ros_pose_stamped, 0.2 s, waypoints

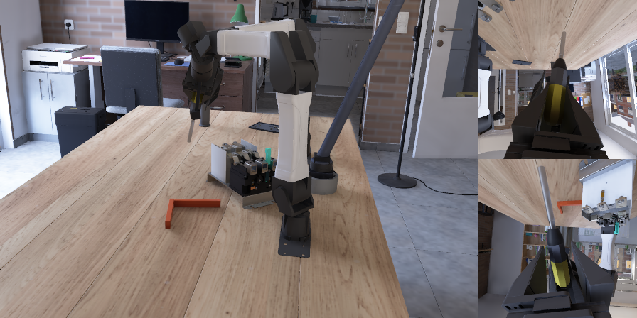R 371 -53 970, 4 86 -51, -97 -9 -23, 48. L 365 -16 995, 20 -80 -57, 97 9 21, 30. Camera 65 1336 1302, 12 -94 -33, -99 -14 3
right_pose: {position: {x: 0.3713, y: -0.0529, z: 0.9703}, orientation: {x: -0.680, y: 0.542, z: 0.288, w: 0.400}}
right_gripper: {position: 0.0484}
left_pose: {position: {x: 0.3653, y: -0.0163, z: 0.9948}, orientation: {x: 0.632, y: 0.621, z: -0.235, w: 0.399}}
left_gripper: {position: 0.0301}

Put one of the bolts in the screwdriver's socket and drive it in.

right_pose: {position: {x: 0.3729, y: -0.0662, z: 0.9728}, orientation: {x: -0.676, y: 0.551, z: 0.284, w: 0.399}}
left_gripper: {position: 0.0201}
